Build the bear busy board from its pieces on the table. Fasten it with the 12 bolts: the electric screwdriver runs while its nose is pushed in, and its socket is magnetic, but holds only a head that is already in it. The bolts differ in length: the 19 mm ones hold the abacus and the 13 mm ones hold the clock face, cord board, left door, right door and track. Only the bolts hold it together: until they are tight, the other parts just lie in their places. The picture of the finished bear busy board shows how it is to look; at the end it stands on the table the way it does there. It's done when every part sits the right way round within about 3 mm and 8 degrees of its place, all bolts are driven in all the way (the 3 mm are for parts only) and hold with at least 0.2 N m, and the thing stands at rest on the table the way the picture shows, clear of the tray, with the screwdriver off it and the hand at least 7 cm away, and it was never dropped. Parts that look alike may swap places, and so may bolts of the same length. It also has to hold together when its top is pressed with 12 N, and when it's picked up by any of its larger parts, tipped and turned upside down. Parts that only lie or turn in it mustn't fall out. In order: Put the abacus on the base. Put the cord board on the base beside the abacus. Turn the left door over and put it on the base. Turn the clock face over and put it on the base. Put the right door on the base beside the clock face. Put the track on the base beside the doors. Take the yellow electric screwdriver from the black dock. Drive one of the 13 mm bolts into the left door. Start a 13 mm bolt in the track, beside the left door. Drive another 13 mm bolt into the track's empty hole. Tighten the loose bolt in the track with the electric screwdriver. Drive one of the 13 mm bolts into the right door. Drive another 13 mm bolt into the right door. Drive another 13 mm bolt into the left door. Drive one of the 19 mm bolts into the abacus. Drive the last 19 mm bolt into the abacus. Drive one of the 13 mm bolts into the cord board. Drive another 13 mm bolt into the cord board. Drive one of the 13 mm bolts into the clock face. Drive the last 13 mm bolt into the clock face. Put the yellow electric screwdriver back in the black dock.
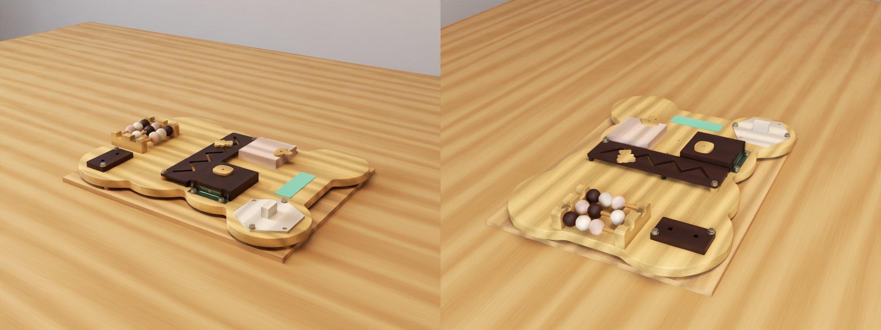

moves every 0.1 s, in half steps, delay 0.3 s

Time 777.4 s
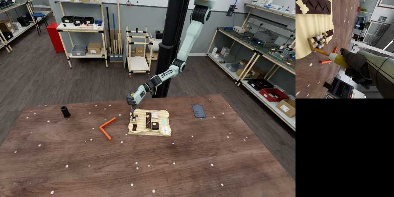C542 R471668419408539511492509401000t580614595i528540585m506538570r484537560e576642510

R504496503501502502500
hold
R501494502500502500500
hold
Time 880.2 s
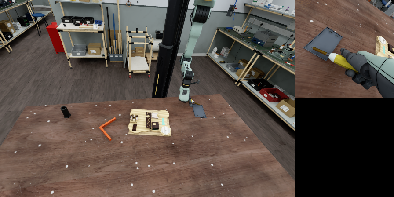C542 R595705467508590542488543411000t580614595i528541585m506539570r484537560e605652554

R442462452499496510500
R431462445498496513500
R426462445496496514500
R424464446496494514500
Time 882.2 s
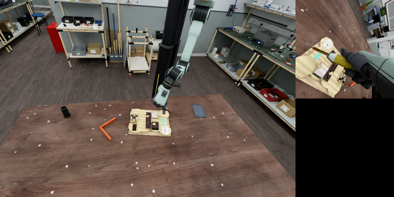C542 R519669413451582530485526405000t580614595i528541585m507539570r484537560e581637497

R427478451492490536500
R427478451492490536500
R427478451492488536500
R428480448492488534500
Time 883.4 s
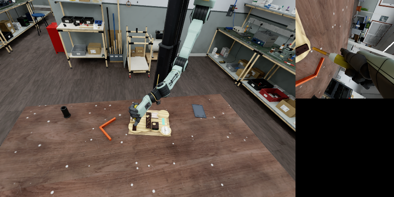C542 R479662386409538514489510401000t580614595i528541584m507539570r484537560e572625483

hold
hold
hold
hold
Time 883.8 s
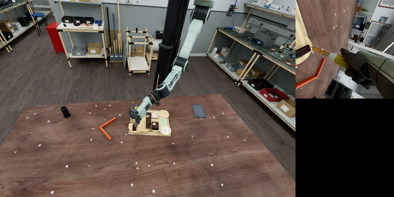C542 R479663386409538514489510401000t580614595i528541584m507539570r484537560e572625483

hold
hold
hold
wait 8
R500504500
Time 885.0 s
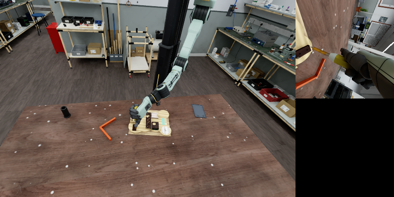C542 R479663386409539513489510401000t580614595i528541584m507539570r484537560e572625484

R498510501
R498510501
R498506501
R498504501
R499504503
hold
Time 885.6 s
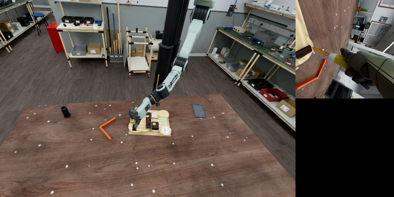C542 R478665386409538513489510401000t580614595i528541584m507539570r484537560e571625483

R504502503
R505502504
R505502504500500500500
R504496503
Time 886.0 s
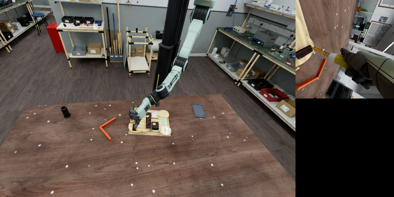C542 R478666386409539513489509401000t580614595i528541584m507539570r484537560e571625483

hold
hold
R498500501
R497500499
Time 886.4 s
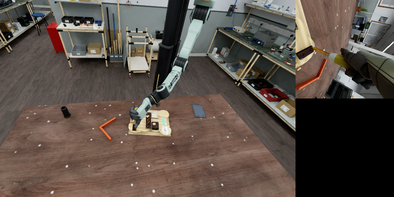C542 R479666387409538513489509401000t580614595i528541584m507539570r484537560e572626484

R498500496
hold
hold
hold
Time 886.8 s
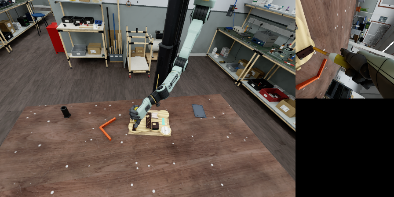C542 R479666387409538513489509401000t580614595i528541584m507539570r484537560e572625484

hold
hold
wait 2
R502502499
R504504498
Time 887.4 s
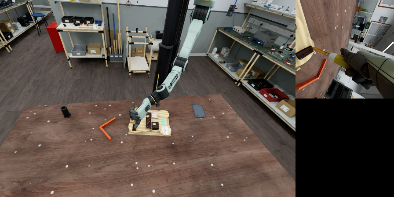C542 R479666386409538513489509401000t580614595i528541584m507539570r484537560e571625483

R502504499
R502504499
R500504500
R498504501
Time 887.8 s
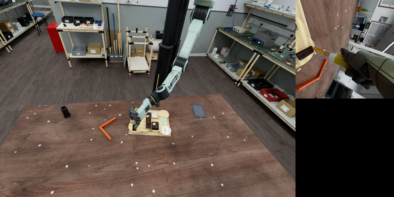C542 R479667386409538514489509401000t580614595i528541584m507539570r484537560e571625483

R497508504
R496510502
R496512502
R499512503
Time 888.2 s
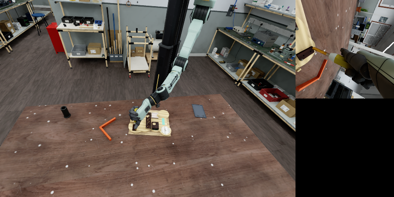C542 R479668386409539513490509401000t580614595i528541584m507539570r484537560e571624483

hold
hold
hold
R499508503
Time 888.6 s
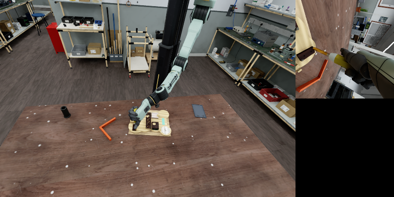C542 R478669386409540513490509401000t580614595i528540584m506538570r484537560e571624483

hold
hold
hold
R501508502
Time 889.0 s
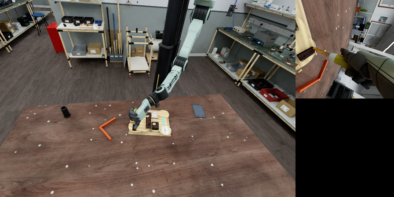C542 R478669386409540513490509401000t580614595i528540584m506538569r484537560e570624483

hold
hold
hold
hold
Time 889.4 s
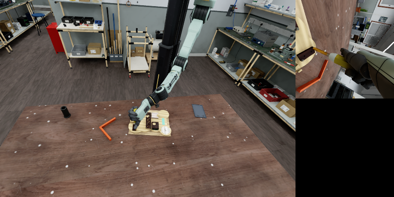C542 R478669386409540513490509401000t580614595i528540584m506538569r484537560e570624482

hold
hold
R502508504
hold
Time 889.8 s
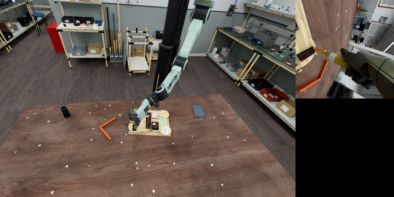C542 R478669386409540513490509401000t580614595i528540584m506538569r484537560e570624482

hold
R501508502
hold
R499508503
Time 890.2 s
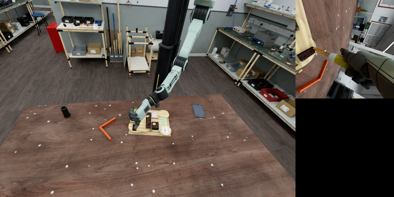C542 R478669386409540513490509401000t580614595i528540584m506538569r484537560e571624483

hold
R502510504
hold
R501508502
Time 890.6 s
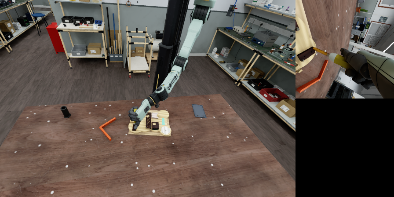C542 R478669386409540513490509401000t580614595i528540584m506538569r484537560e570624482

hold
hold
hold
R502508504
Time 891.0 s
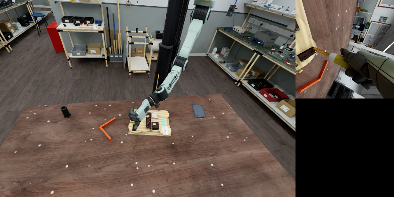C542 R478669386409540513490509401000t580614595i528540584m506538569r484537560e570624482

hold
hold
R499508503
hold
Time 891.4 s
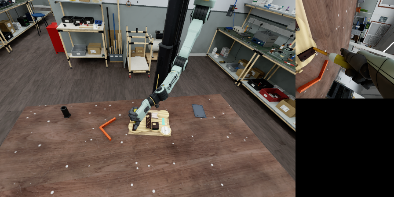C542 R478669386409540513490509401000t580614595i528540584m506538569r484537560e571624483

hold
hold
R501508502
hold
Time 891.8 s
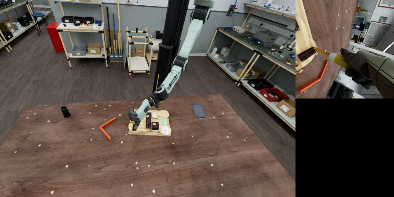C542 R478669386409540513490509401000t580614595i528540584m506538569r484537560e570624482

hold
R499508503
hold
hold
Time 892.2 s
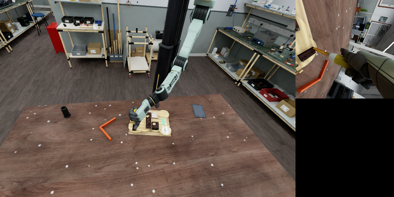C542 R478670386409540513490509401000t580614595i528540584m506538569r484537560e570624482

hold
hold
hold
hold
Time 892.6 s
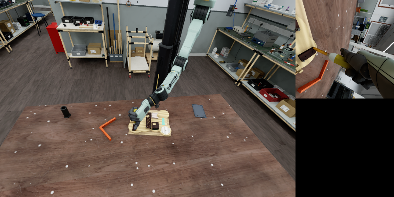C542 R478670386409540513490509401000t581614595i528541585m506539570r484537561e570624483

hold
hold
hold
hold
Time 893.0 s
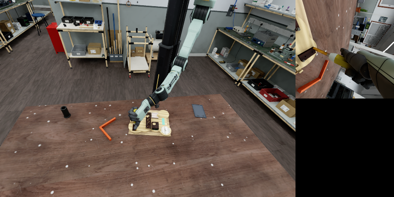C542 R478670386409540513490509401000t580614595i528541584m506538570r484537560e570624482

R503502501501498502500
R504496500501492502500
R504496498500490504500
R504496495500490504500
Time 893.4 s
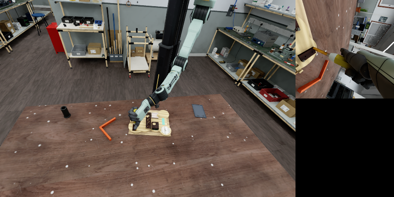C542 R478670386409540513490509401000t580614595i528541584m506538570r484537560e570624483

hold
R503498501500502500500
R502496504
R501494502
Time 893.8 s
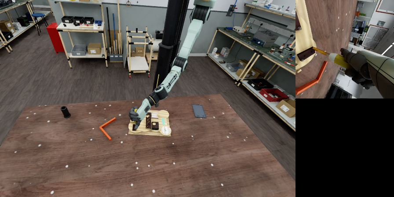C542 R479669385408538507497509400000t580614595i528541584m506539570r484537560e571626485

R502492499499502498500
R503490501
hold
hold
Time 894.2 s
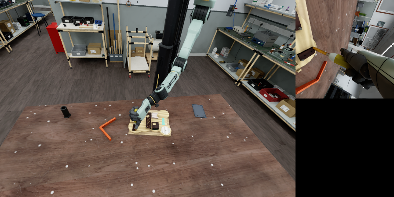C542 R479669385408538508495509401000t580614595i528541584m507539570r484537560e571626485

R500498500
hold
R500498500
hold
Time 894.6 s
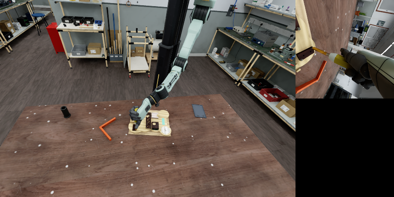C542 R479668385408538509494509401000t580614595i528541584m507539570r484537560e571626485

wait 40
R500496500
R501482502
R504468503
R517466511501502493500
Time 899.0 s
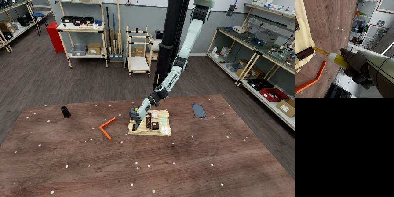C542 R479668385408538509494509401000t580614595i528541584m507539570r484537560e571626485

R535472522503504485500
R557488533503508476500
R576506543503510469500
R583516548503510464500
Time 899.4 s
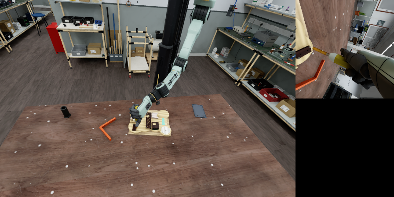C542 R481662387410542510494510401000t580614595i528541584m507539570r484537560e574629488

R583520550503512464500
R580522550503514464500
R577522549505512463500
R576520547505512463500
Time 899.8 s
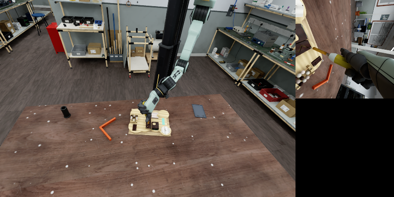C542 R499664397422561515491513401000t580614595i528541584m507539570r484537560e580636495

R578520546505512463500
R579520548505512463500
R579520548506512465500
R579524548507514467500
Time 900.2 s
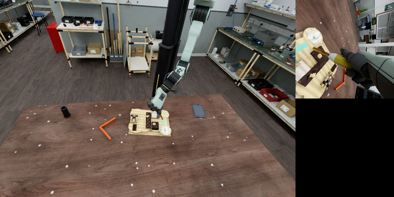C542 R517670408442578522487518403000t580614595i528541584m507539570r484537560e584640500

R581532547506514469500
R578540546505512472500
R577544544506512474500
R576544543507512476500
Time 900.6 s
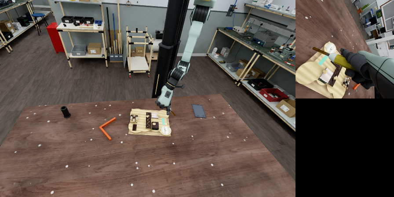C542 R535676418465589529484525404000t580614595i528541584m507539570r484537560e588643506

R578544542507512476500
R577544540508510477500
R577544540508510477500
R577544540505512477500
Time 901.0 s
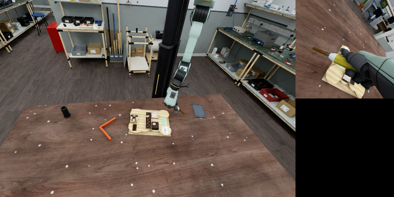C542 R553686428484592534482531407000t580614595i528541584m507539570r484537560e592647515

R572542540505510477500
R559540536506508481500
R544536526504506486500
R525534516500504491500
